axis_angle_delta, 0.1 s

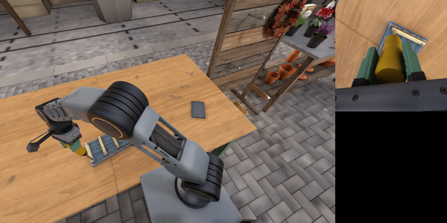R 388 421 221, -19 18 -96, 69 72 0, 36. Base. Camera 8 138 774, 56 -23 -79, -38 -92 0

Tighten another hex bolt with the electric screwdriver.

position: 0.0 0.0 -0.3; rotation: -0.93 -0.37 -0.02 0.1; gripper: 2.6
